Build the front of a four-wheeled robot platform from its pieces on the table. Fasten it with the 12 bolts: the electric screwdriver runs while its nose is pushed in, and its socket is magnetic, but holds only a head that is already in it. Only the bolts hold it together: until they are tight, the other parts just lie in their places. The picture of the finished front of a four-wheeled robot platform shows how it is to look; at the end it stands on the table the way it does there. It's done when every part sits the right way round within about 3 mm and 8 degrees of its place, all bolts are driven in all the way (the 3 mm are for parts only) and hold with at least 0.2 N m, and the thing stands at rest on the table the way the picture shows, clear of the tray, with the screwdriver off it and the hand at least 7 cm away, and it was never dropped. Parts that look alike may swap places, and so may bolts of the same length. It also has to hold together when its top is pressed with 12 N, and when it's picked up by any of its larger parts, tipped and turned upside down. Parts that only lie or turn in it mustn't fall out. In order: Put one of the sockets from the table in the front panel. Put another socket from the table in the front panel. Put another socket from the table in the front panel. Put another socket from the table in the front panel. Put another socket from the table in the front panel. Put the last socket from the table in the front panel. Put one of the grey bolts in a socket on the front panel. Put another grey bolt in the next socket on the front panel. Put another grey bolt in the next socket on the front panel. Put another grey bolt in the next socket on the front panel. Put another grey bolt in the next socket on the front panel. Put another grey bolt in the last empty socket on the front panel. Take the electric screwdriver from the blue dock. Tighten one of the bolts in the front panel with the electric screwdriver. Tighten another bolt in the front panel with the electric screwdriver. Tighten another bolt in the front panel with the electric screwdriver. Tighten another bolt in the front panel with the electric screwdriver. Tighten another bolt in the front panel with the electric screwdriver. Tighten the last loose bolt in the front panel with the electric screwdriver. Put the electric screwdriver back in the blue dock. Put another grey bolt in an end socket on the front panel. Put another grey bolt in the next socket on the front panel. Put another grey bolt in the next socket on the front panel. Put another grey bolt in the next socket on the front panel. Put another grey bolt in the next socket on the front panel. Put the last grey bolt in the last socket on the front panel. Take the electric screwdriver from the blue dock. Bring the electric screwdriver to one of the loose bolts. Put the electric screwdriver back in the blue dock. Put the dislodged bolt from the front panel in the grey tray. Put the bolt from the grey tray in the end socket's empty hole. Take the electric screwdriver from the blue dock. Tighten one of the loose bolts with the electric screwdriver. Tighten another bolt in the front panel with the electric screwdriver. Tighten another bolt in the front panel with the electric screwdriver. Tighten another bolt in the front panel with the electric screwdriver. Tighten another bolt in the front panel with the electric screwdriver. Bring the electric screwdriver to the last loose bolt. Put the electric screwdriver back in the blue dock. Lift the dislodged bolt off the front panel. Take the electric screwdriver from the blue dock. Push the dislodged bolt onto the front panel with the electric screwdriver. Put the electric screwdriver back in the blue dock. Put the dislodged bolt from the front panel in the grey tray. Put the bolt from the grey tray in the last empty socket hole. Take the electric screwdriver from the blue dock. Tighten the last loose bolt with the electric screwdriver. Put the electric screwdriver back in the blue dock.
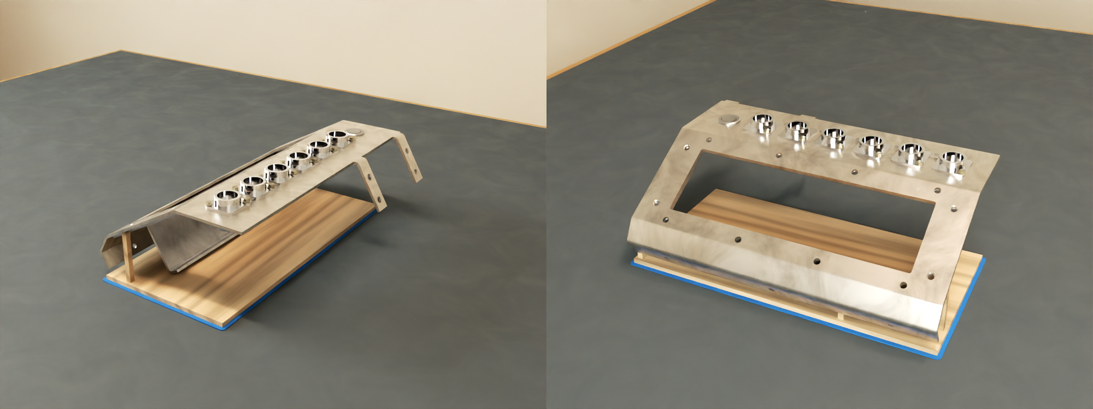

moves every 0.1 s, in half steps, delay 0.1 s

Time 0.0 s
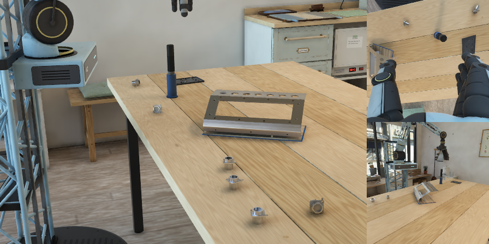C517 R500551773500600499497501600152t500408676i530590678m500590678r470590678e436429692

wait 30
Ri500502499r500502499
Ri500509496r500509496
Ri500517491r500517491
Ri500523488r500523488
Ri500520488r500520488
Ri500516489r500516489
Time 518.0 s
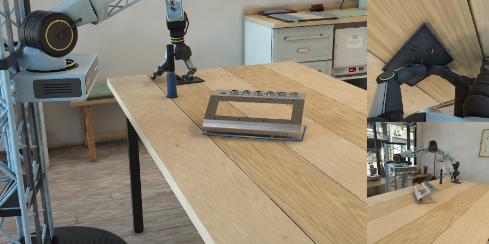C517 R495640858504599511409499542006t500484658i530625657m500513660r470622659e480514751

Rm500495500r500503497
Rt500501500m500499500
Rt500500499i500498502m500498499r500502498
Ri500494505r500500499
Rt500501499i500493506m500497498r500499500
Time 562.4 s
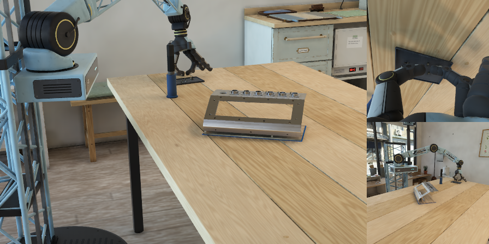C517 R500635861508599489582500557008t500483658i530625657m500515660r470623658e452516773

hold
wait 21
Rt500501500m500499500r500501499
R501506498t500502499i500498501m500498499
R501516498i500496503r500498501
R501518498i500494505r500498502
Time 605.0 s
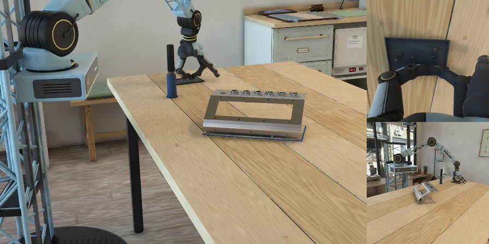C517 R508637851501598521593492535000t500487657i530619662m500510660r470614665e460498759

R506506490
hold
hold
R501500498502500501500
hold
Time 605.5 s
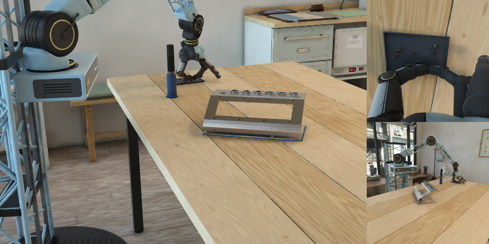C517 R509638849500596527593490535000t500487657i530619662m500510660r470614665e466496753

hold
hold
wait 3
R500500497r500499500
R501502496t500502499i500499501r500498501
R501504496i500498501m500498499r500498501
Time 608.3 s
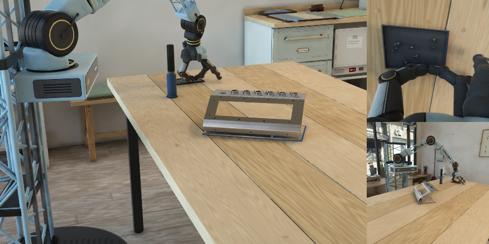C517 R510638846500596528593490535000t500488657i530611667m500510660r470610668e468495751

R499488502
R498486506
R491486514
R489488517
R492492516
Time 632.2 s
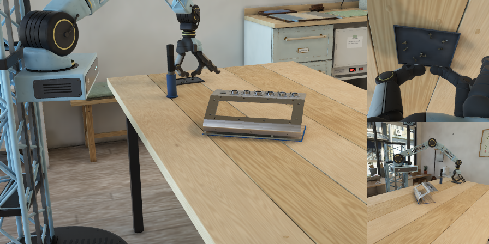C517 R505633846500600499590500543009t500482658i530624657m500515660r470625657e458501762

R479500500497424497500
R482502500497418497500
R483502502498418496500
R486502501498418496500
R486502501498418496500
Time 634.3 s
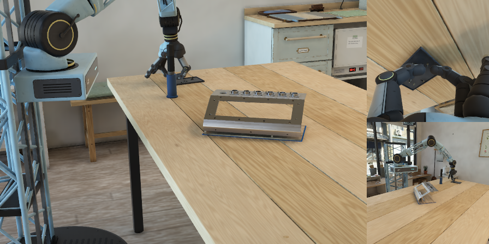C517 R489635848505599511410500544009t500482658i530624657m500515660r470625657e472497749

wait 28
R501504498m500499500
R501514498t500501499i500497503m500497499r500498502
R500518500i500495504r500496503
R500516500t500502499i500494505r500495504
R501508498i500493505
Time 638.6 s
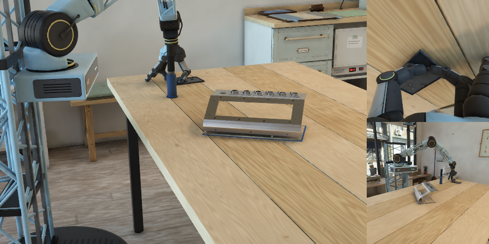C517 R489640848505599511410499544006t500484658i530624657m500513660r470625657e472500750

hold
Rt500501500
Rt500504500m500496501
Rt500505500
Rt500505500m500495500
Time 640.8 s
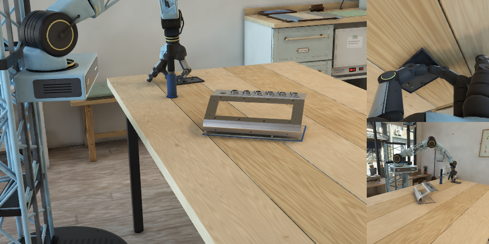C517 R489637848502600508407499536000t500487658i530615665m500509660r470618663e474500749

R498492522471434512500
R498496524467428511500
R495502527467430509500t500502499
R495508527472442503500
R494508523478458498500
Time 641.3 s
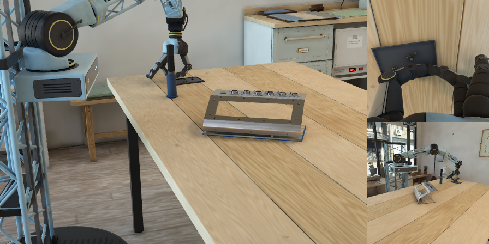C517 R489636854495598479403490477000t500487658i530615665m500509660r470618663e473522761

R496510517
R497512510497494497500t500501499
hold
R499500502
hold
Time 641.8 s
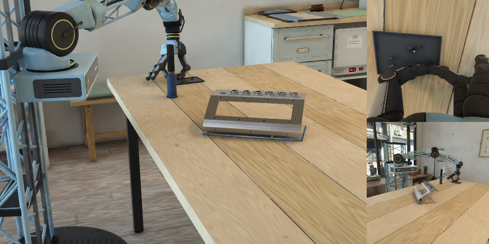C517 R488638857500596472407490465000t500487658i530615665m500509660r470618663e466532769

hold
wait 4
R499500502t500502499i500498501
R499502502r500499500
R497504503i500497502
R497502503
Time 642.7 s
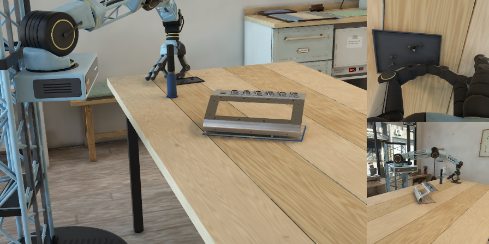C517 R488638857500596472407490465000t500487658i530613666m500509660r470617664e465532770

R497500503
R497500503i500499501
Rr500505496
R499500502
R499498502
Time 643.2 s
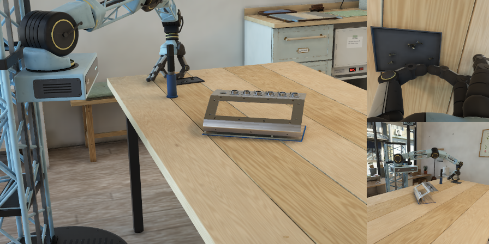C517 R487639858500596472407490465000t500487658i530611668m500509660r470611668e464533771

R496498502
hold
R499498502
R499498502
R497498503m500497499
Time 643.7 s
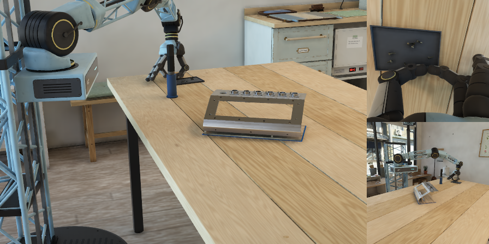C517 R487638859500596472407490465000t500487658i530611668m500509660r470612668e464534771

hold
R499498502
hold
R497498500
hold
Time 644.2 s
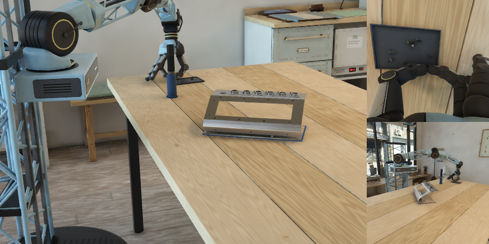C517 R486638859500596472407490465000t500487658i530611668m500509660r470612668e463534771

R500498500
R500496500
R500494500
R501488498
R504484495
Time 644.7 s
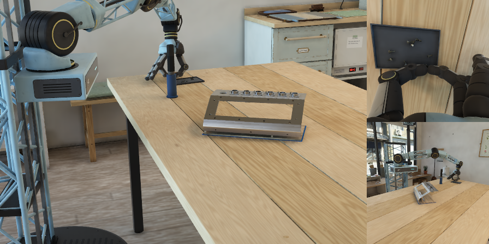C517 R486637860500596472407490465000t500487657i530611668m500508660r470612668e463533771

R506484490
R508486484
R510490482
R507494485
R505498491
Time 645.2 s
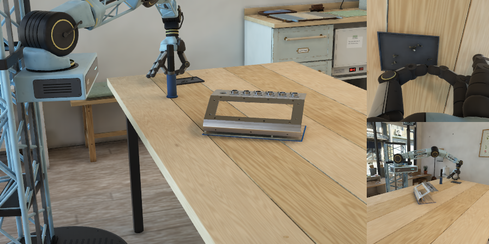C517 R488634857500596472407490465000t500487657i530611668m500508660r470612668e466529769

R503498497
hold
hold
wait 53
R503492490
R508480475
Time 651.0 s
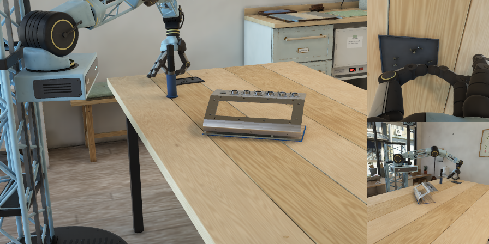C517 R488634856500596472407490465000t500487657i530611668m500508660r470612668e466528768

R517466452500506500500
R525456427499514502500e545432436
R533452410500534503500
R537454409502562504500
R535460415501580506500
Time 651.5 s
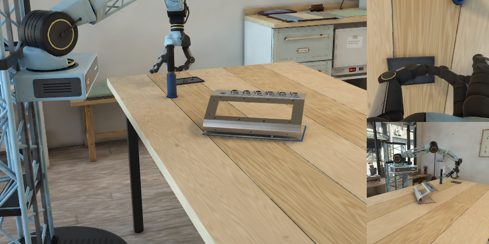C517 R494625841497596473403490477000t500487657i530611668m500508660r470612668e475513755

R531464422501588506500
R528468429501588506500
R525470432502588504500
R524476434502590504500
R523478436502590504500
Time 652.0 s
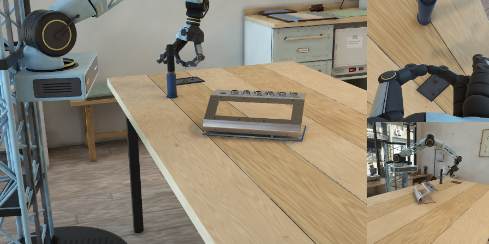C517 R501616821477596485415488551000t500487657i530611668m500508660r470612668e485496733

R521480437503588503500
R522482440503588503500
R520482441504588501500
R519486443504588501500
R518488444503588500500
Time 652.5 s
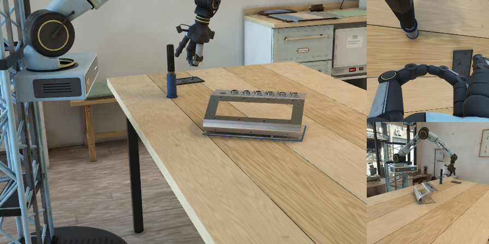C517 R507611805474596510481485597000t500487657i530611668m500508660r470612668e483478713

R516490446503586500500
R516490446503586497500
R519492446503586497500
R517492449503586497500
R517494449500586497500
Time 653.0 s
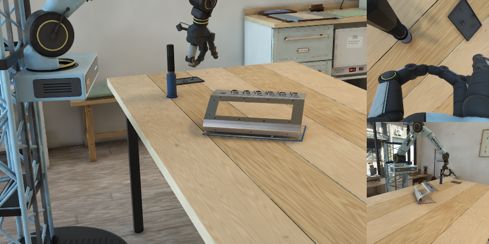C517 R512609791492596528559482579000t500487657i530611668m500508660r470612668e470461704

R514492452500580497500
R511494459498570496500
R510496464498562496500
R509496468497558497500
R509496468497556497500e448490537
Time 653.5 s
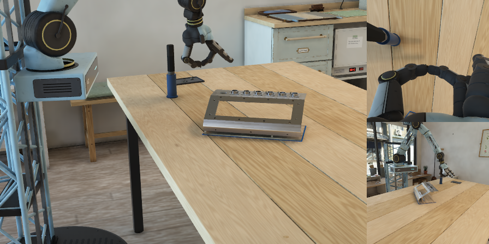C517 R517607779514595526596480521000t500487657i530611668m500508660r470612668e453452710

R509496468497554497500e455494532
R509496468497554497500e455496535
R510496469497556497500e458500541
R510498469497556497500e463504542
R511498468496556499500e461506546
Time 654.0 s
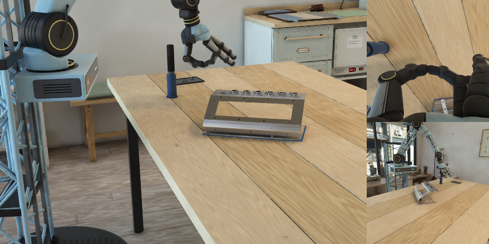C517 R520606770526595514593479469000t500487657i530611668m500508660r470612668e442450718

R511498465494558498500
R514496465494560498500
R515496460494568498500e466522560
R520496451494578501500
R524496447494584501500
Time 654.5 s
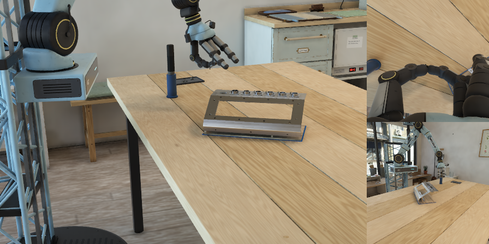C517 R523605759530595495560477424000t500487657i530611668m500508660r470612668e432453730

R526494447494586501500
R526494441493588502500
R527498437493588502500
R528500432493586502500e531554550
R530498423495586503500e545556543
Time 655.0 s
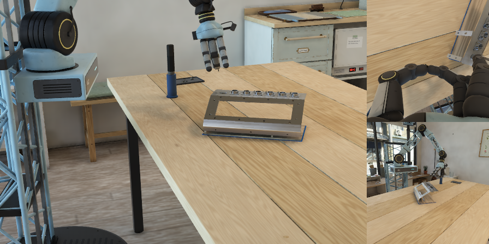C517 R530604743515595472486474404000t500487657i530611668m500508660r470612668e433463744

R535500415497584503500
R538504404497578503500
R539504400497556503500
R539504400500524503500
R537504403
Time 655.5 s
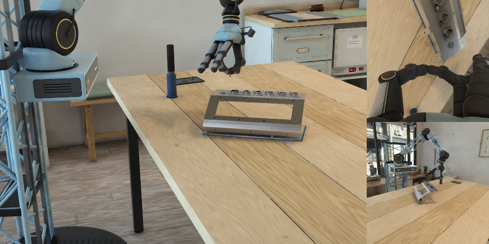C517 R539604719491594467427471438000t500487657i530611668m500508660r470612668e449475749

R536510407
R528514429
R517518454
R505514478498500499500
hold
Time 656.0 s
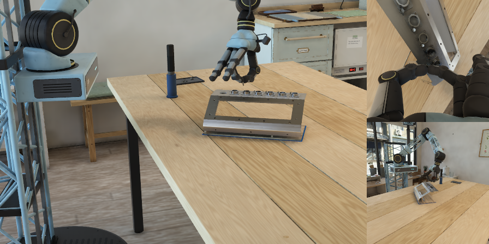C517 R547607699489594468426471439000t500487657i530611668m500508660r470612668e461477741

R500500500
hold
hold
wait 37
R498502496
R496504492
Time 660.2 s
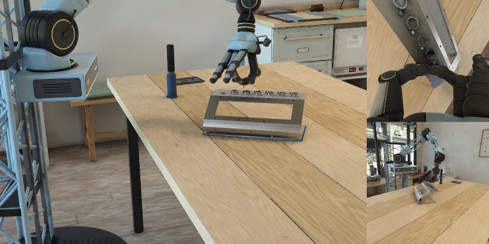C517 R547608698489594468426471439000t500487657i530611668m500508660r470612668e461477741

R496508489
R497510487
R498510490
R498508496
R498504499
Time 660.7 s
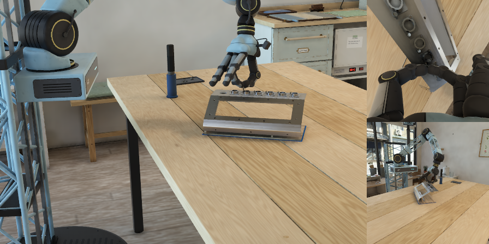C517 R547610695489594468426471439000t500487657i530611668m500508660r470612668e462478741

hold
hold
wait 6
R500502500
hold
R500502500
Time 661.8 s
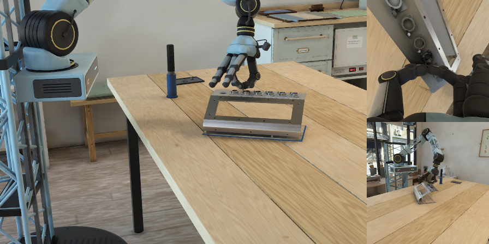C517 R547611695489594468426471439000t500487657i530611668m500508660r470612668e463478741

R501502498
hold
R500502497
R498504499
R500504500
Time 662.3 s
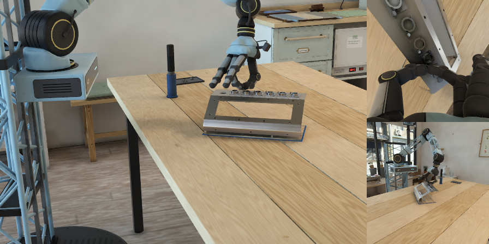C517 R547611695489594468426471439000t500487657i530611668m500508660r470612668e463478741

hold
hold
hold
hold
hold
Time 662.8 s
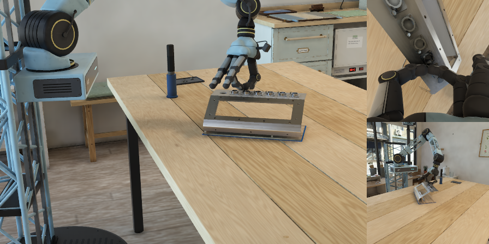C517 R547612695489594468426471439000t500487657i530611668m500508660r470612668e463479741

hold
hold
hold
R500502500
R501504498
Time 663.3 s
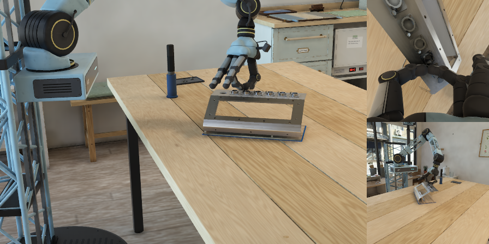C517 R547612695489594468426471439000t500487657i530611668m500508660r470612668e463479741

hold
hold
Rt500501500i500503498m500500499r500505496
Rt500499500i500508494m500501500r500506496
Rt500497500i500510492m500504500
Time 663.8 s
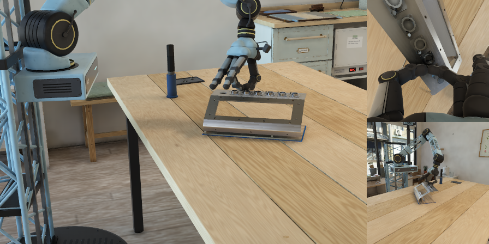C517 R547612695489594468426471439000t500488657i530612667m500509660r470612668e463479741

R498500499i500510492m500504500r500505496
Ri500507494r500507494
Rm500502500r500508493
Ri500502498
R500498500
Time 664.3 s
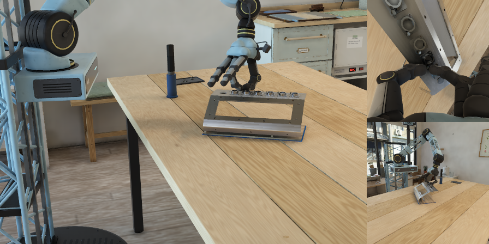C517 R547612695489594468426471439004t500485657i530623658m500513660r470622659e463479741

R500494500
R500490500
R500488500t500498501m500502500
R500486500
R501486498
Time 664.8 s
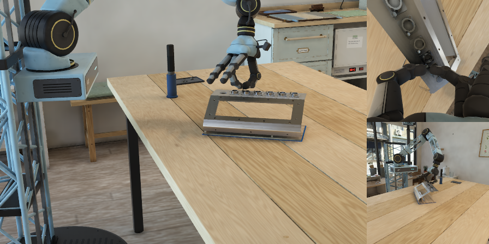C517 R547610695490594468426471439006t500484658i530624657m500514660r470624657e463478741

Rt500499500
hold
hold
hold
hold
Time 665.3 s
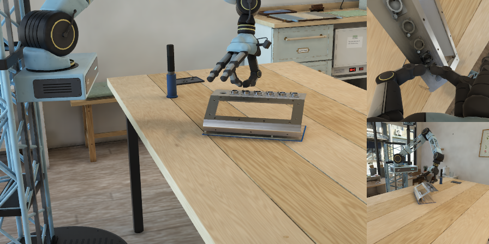C517 R547609695490594468426471439008t500483658i530624657m500515660r470624657e462477740

hold
hold
hold
hold
hold
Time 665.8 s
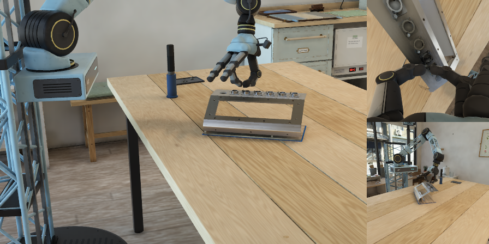C517 R547609695489594468426471439008t500483658i530624657m500515660r470624657e462477740

hold
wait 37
R496494507
R491484526
R483476551
R474476578500498500500
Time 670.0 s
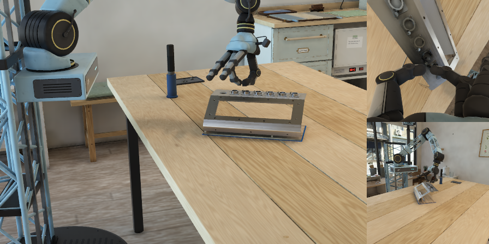C517 R546607697489594468426471439008t500483658i530624657m500515660r470624657e460476741

R467480592502492501500
R463486597504484501500
R462490596506476499500
R462490596507472501500
R462490599509470502500
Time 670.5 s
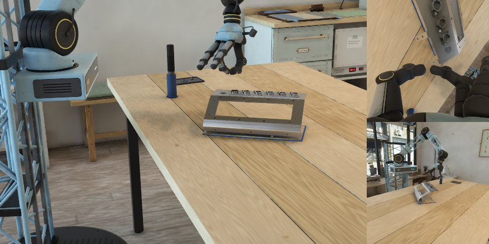C517 R538603721493595469433473431008t500483658i530624657m500515660r470624657e447471746

R463492600509468502500
R463494597509464502500
R464496595510462503500
R466498594512462505500
R464498595510460506500
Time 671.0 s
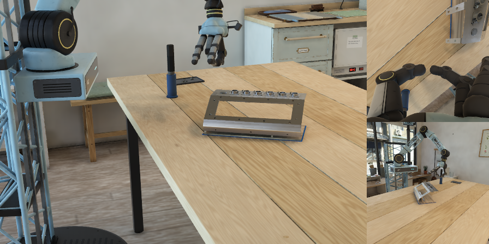C517 R527601747500597476459478411008t500483658i530624657m500515660r470624657e435465747

R461498600510458506500
R459496602510458506500
R461498600509458508500
R463500600509458508500
R463502600508458509500
